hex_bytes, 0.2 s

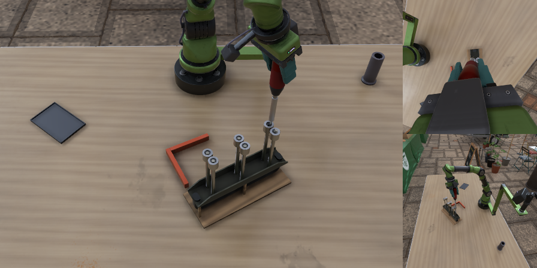R 154 585 647, 28 94 20, 57 0 -82, 38. Camera 956, -1 78 63, 100 2 0

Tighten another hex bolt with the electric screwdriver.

800800800800800800B18
